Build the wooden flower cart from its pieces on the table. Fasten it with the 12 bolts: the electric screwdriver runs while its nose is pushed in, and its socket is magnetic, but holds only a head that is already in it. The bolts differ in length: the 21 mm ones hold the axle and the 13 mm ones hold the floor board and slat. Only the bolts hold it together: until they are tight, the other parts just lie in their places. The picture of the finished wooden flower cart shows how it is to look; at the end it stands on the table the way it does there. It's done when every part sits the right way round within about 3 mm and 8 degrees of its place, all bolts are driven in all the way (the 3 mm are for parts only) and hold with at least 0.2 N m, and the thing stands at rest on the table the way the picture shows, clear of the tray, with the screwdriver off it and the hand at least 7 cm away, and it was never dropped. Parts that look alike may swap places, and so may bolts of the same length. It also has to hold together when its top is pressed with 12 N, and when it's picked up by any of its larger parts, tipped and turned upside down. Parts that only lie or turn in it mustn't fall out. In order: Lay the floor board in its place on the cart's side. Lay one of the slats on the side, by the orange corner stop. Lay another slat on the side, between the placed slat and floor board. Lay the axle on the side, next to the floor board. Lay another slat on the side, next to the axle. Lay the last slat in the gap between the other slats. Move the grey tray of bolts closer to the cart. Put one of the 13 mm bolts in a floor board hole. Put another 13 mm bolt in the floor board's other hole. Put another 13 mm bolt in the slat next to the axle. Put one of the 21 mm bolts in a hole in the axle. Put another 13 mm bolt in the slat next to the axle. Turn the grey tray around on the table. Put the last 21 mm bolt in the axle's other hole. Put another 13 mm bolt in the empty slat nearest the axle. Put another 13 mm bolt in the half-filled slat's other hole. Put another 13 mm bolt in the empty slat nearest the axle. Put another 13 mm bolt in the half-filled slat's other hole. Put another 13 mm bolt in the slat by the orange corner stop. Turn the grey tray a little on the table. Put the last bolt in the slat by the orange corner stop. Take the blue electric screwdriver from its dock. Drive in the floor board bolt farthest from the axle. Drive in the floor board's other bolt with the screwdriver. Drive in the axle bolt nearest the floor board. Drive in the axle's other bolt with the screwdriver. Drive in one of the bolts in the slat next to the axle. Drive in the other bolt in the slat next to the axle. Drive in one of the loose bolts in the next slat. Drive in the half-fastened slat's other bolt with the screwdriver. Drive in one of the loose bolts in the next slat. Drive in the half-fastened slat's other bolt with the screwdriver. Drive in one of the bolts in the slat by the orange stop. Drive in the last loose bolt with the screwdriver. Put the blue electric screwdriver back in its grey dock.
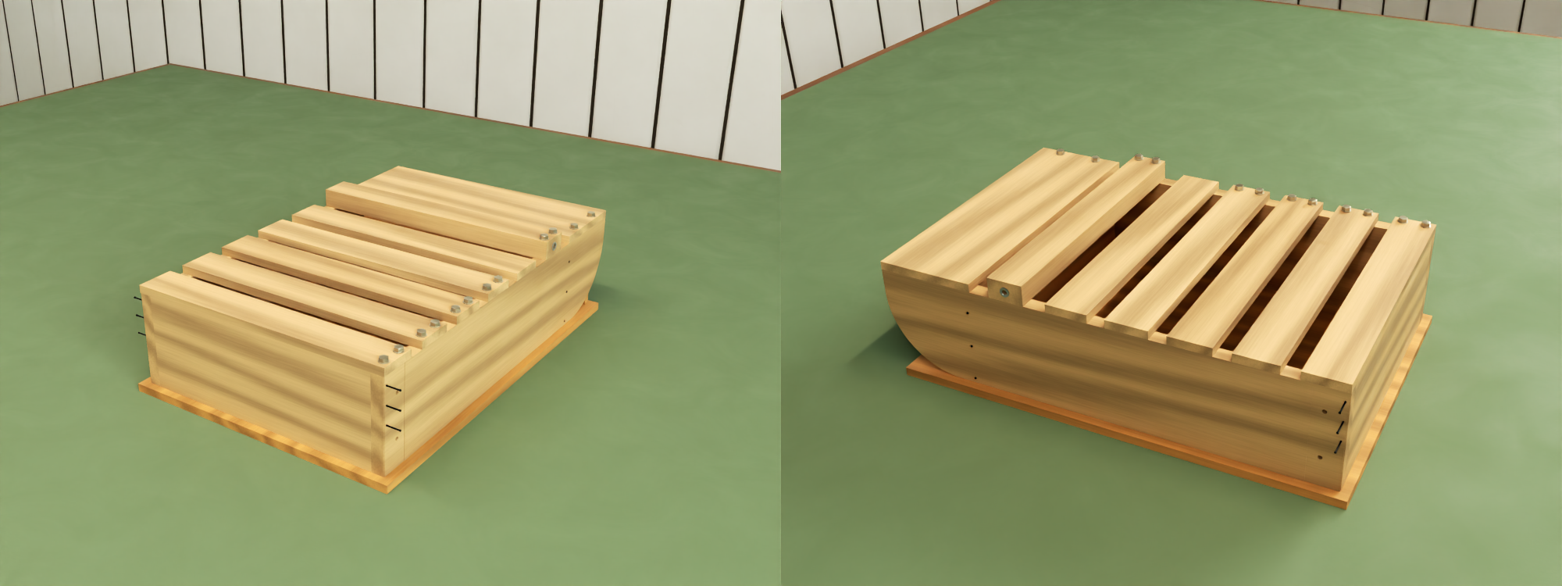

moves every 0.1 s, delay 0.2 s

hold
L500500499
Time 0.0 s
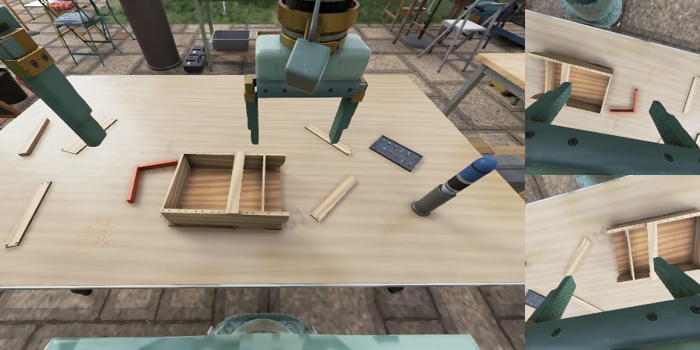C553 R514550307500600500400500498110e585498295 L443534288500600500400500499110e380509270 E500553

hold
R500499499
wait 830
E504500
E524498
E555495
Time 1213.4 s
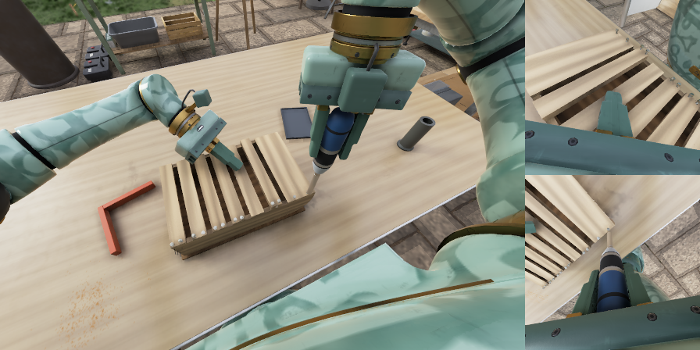C556 R524557299498598479599500489032e588535329 L487591318574557464456500410000e411550276 E476557

hold
hold
hold
hold
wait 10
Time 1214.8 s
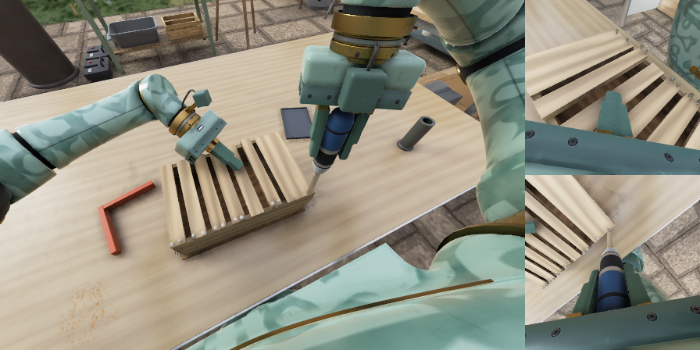C556 R524557299498598479599500489032e588535329 L487591318574557464456500410000e411550276 E476557

hold
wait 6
R500499501
R501500502
R501501503
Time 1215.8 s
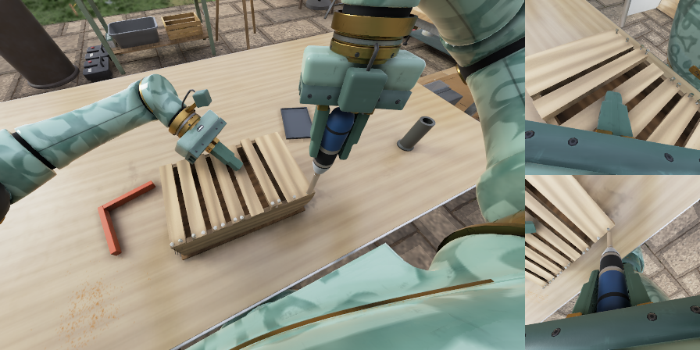C556 R524557300498598479599500489032e588534329 L487591318574557464456500410000e411550276 E476557

R501501504
R500500504
R500500502
R500501501
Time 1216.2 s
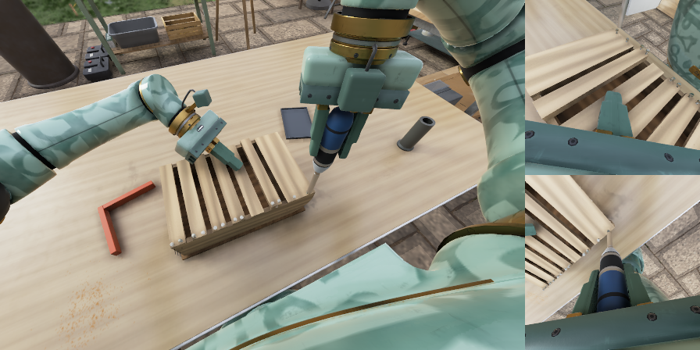C556 R525557301498598479599500490032e589535328 L487591318574557464456500410000e411550276 E476557

R500502500
R500502500
R500501500
R500501500
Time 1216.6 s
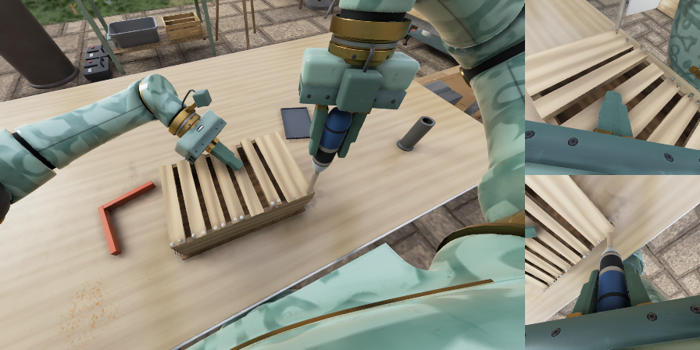C556 R525558301498598479599500489032e590535328 L487591318574557464456500410000e411550276 E476557

R499500500
R498500499
hold
hold
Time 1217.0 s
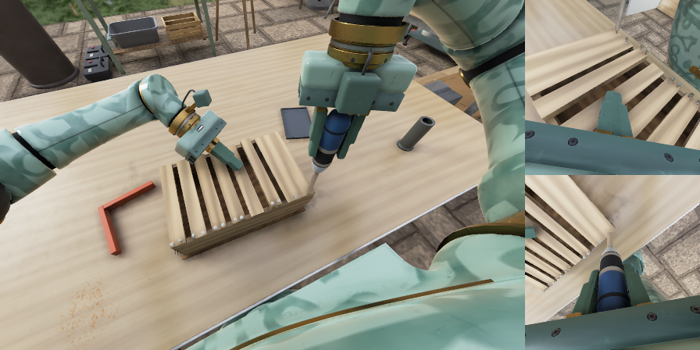C556 R525559301498598479599500489032e589535328 L487591318574557464456500410000e411550276 E476557

hold
hold
hold
hold
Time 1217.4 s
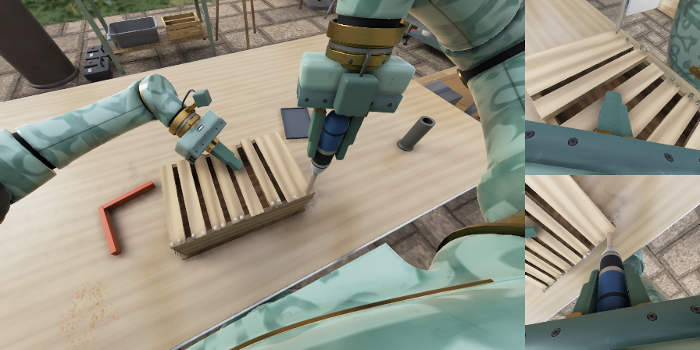C556 R524559301498598479599500489032e589536328 L487591318574557464456500410000e411550276 E476557

hold
hold
hold
hold
